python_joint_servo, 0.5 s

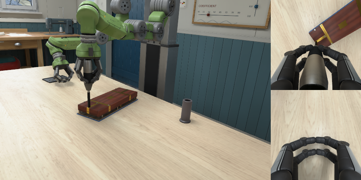R joints 7 -3 67 25 74 -114 31, 541 -107 28, 0 59 -81, 100 1 0, 0, tips 18 -6 130, 18 5 130, -18 6 131, -18 -6 130. L joints 15 35 47 27 53 -138 21, 636 341 166, 2 -1 -100, -96 29 -2, 12, tips 19 13 144, 18 -15 145, -18 -12 144, -18 12 144. Torso joints 654. Base. Camera 1059 1119 423, -62 -71 -32, -76 64 5
right.servo_j([0.123, -0.052, 1.177, 0.433, 1.284, -1.998, 0.549])
right.gripper.move(0.000)
right.move_thumb(0.018, -0.006, 0.130)
right.move_index(0.018, 0.005, 0.130)
right.move_middle(-0.018, 0.006, 0.131)
right.move_ring(-0.018, -0.006, 0.130)
left.servo_j([0.259, 0.605, 0.826, 0.467, 0.930, -2.413, 0.368])
left.gripper.move(0.012)
left.move_thumb(0.019, 0.013, 0.144)
left.move_index(0.018, -0.015, 0.145)
left.move_middle(-0.018, -0.012, 0.144)
left.move_ring(-0.018, 0.012, 0.144)
torso.move(0.654)
base.move(0.000, 0.000, 0.000)

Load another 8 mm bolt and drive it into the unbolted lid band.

right.servo_j([0.123, -0.049, 1.164, 0.434, 1.279, -1.988, 0.538])
right.move_thumb(0.018, -0.005, 0.129)
right.move_index(0.018, 0.003, 0.129)
right.move_middle(-0.018, 0.003, 0.129)
right.move_ring(-0.018, -0.003, 0.129)
left.servo_j([0.257, 0.612, 1.058, 0.105, 0.784, -2.201, 0.224])
left.gripper.move(0.000)
left.move_thumb(0.019, -0.004, 0.136)
left.move_index(0.018, 0.012, 0.132)
left.move_middle(-0.018, 0.011, 0.132)
left.move_ring(-0.018, -0.011, 0.132)
torso.move(0.659)
